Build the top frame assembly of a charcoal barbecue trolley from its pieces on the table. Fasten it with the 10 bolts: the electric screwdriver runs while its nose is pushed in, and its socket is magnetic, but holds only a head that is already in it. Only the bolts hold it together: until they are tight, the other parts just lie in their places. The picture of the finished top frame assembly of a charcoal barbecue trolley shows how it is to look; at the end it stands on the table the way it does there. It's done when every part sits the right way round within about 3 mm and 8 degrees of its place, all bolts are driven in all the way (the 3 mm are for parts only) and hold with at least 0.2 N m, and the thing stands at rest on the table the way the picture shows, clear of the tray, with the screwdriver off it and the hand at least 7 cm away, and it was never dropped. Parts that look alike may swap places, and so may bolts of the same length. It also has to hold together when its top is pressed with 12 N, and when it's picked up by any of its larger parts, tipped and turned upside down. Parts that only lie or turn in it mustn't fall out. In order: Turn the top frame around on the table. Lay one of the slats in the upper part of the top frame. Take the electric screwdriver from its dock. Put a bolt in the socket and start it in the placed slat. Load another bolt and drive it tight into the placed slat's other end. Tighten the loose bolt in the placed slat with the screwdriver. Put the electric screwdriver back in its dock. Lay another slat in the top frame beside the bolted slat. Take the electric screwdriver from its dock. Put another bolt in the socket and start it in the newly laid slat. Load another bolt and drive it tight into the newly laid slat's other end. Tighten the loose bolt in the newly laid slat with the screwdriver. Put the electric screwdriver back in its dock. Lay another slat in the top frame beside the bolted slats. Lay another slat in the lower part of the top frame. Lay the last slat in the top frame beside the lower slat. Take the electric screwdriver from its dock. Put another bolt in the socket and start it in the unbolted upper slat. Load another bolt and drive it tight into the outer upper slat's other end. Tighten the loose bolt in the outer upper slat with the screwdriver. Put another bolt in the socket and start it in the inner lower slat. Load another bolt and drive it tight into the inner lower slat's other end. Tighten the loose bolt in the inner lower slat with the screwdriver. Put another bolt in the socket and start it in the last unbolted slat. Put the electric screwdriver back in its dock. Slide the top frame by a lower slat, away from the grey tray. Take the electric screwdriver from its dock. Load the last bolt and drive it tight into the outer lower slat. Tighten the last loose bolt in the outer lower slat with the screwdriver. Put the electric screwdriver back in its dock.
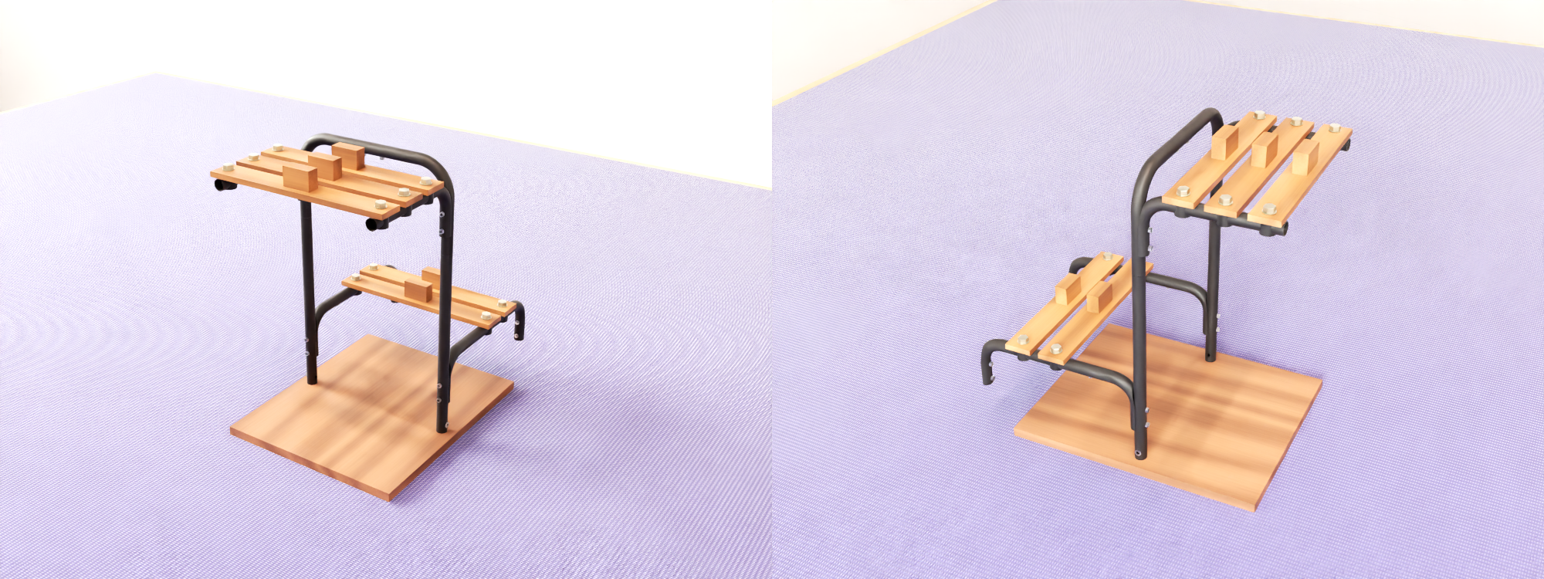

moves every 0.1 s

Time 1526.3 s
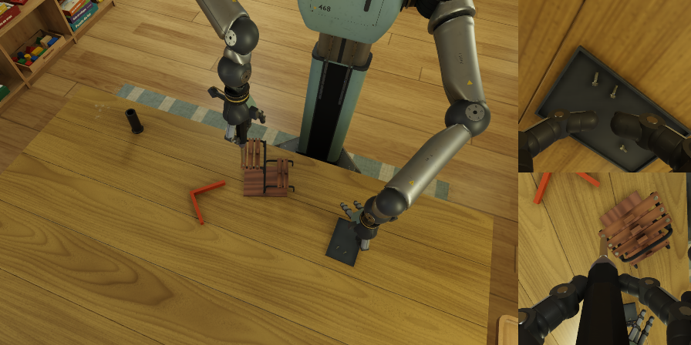C558 R490697405502600500554499584021t500479644i523577645m500518645r477578645e455600469 L582775362499599510514511402009t500514629i523397629m500488631r477397629e632669396

hold
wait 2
R501498502499501500500
hold
hold
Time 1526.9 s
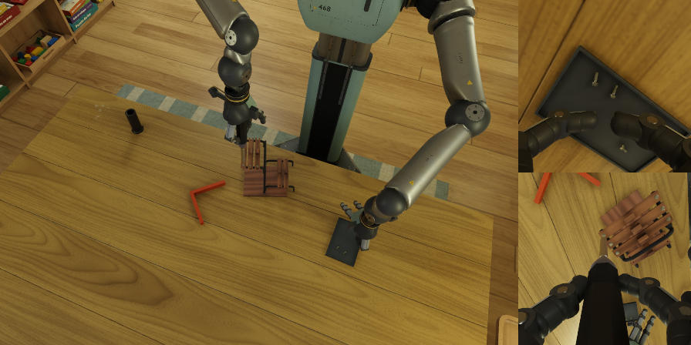C558 R490697405502600499555500584021t500479644i523577645m500518645r477578645e455601469 L582775362499599510514511402009t500514629i523397629m500488631r477397629e632669396

hold
R500499501
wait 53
Rm500470484
hold
hold
hold
hold
hold
hold
hold
hold
hold
hold
hold
hold
hold
hold
hold
hold
hold
hold
hold
hold
hold
hold
hold
hold
hold
hold
R500502502
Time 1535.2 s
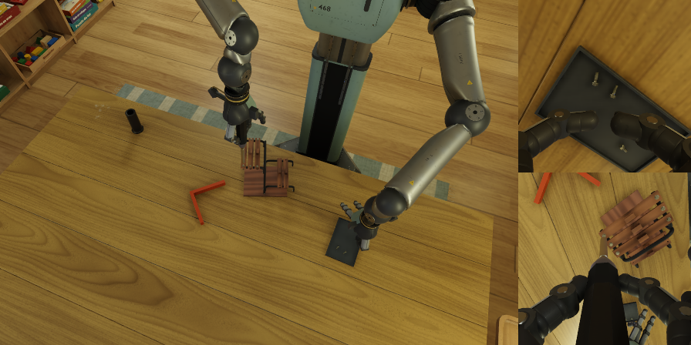C558 R490698405502600499555500584021t500479644i523577645m500518645r477578645e455601469 L582775361499599511514511402009t500514629i523397629m500488631r477397629e632669396

R500506502
R501509502
R501508501
R500505501
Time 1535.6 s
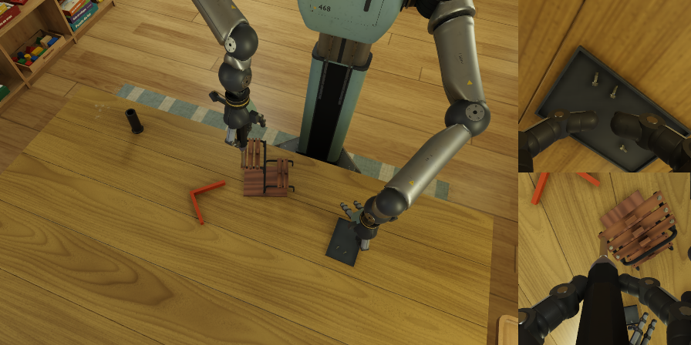C558 R490702405502600499555499584021t500479644i523577645m500518645r477578645e455603468 L582775361499599511514511402009t500514629i523397629m500488631r477397629e632669396

R500503501
hold
R501501501
hold
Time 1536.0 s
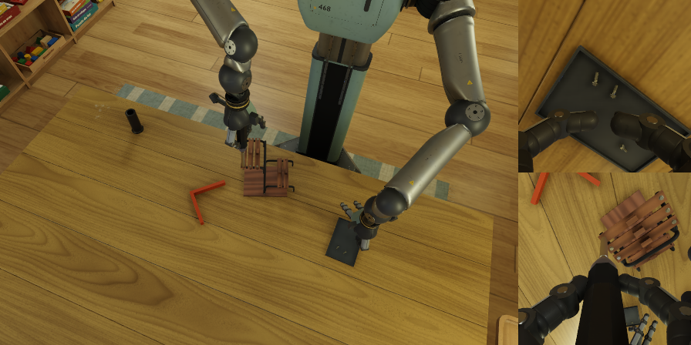C558 R490703405502600499555500584021t500479644i523577645m500518645r477578645e455604468 L582775362499599510514511402009t500514629i523397629m500488631r477397629e632669396

R501501502
hold
hold
hold
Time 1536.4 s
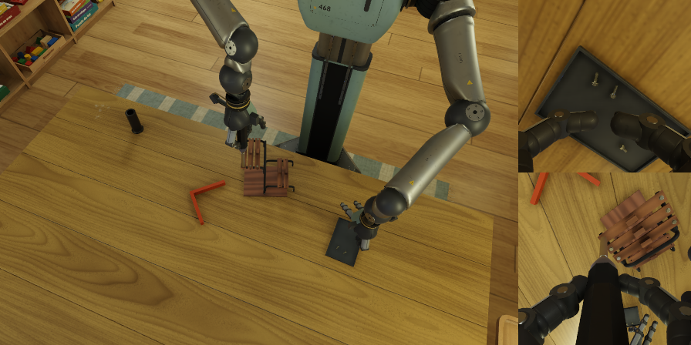C558 R490703405502600499555500584021t500479644i523577645m500518645r477578645e455604467 L582775361499599511514511402009t500514629i523397629m500488631r477397629e632670396

hold
hold
hold
hold
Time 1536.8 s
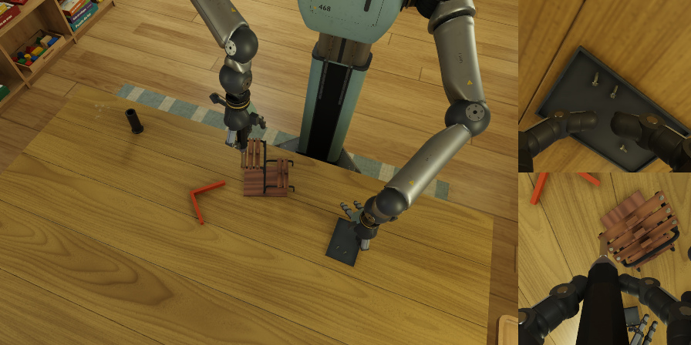C558 R490703406502600499555500584021t500479644i523577645m500518645r477578645e455604467 L582775362499599510514511402009t500514629i523397629m500488631r477397629e632669396

hold
hold
hold
hold
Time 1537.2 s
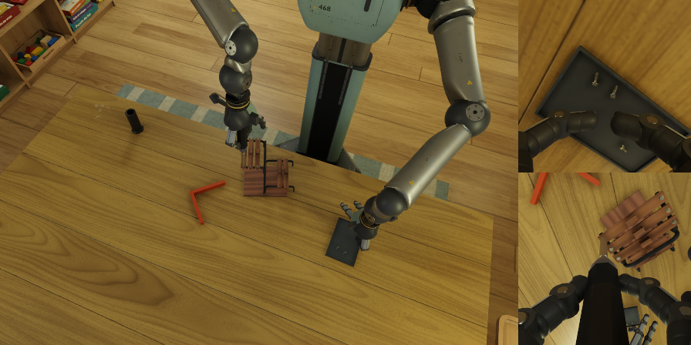C558 R490703406502600499555500584021t500479644i523577645m500518645r477578645e455604467 L582775362499599510514511402009t500514629i523397629m500488631r477397629e632669396

hold
hold
hold
hold
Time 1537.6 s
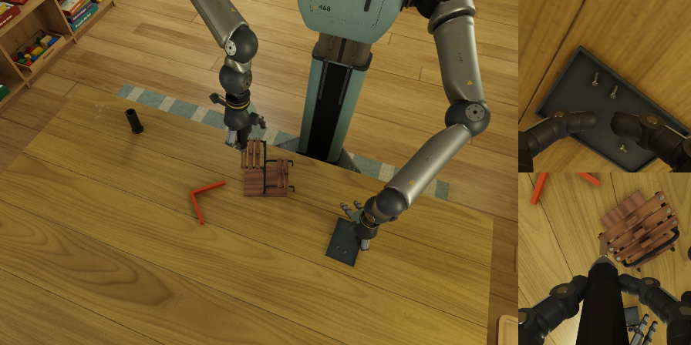C558 R490703406502600499555500584021t500479644i523577645m500518645r477578645e455604467 L582775362499599510514511402009t500514629i523397629m500488631r477397629e632669396

hold
hold
hold
hold
